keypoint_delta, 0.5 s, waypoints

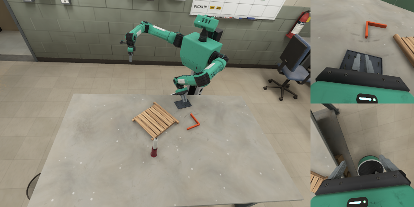R -174 876 1437, 0 100 0, -1 0 100, 106. L 365 1080 1071, 34 57 -74, -91 0 -42, 13. Base. Camera 1127, 6 73 68, 100 -8 0

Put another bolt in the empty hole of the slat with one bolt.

R501499499499500500499500500 L505512492502498499501498499 B500500500
